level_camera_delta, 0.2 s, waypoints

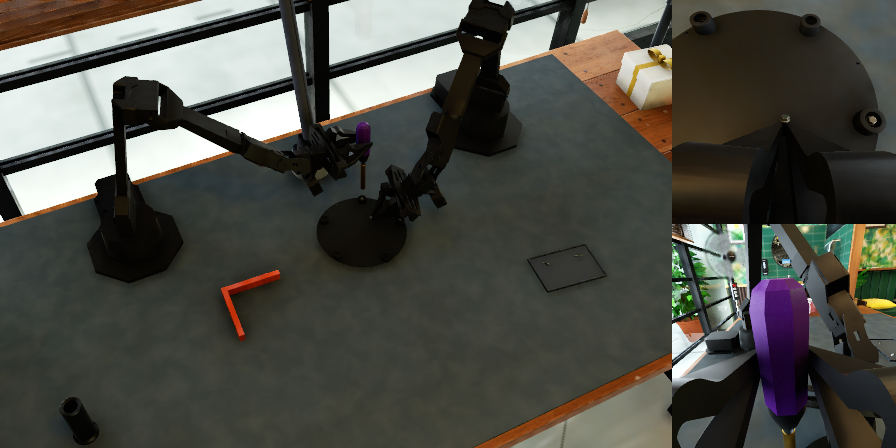R 62 1110 1197, 91 11 41, 41 -1 -91, 30. L 95 1289 1135, -61 78 -13, -21 0 98, 2. Camera 1310, 0 76 65, 100 0 0

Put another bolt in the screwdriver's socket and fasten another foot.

R500499500500500500490 L500500500500500500498
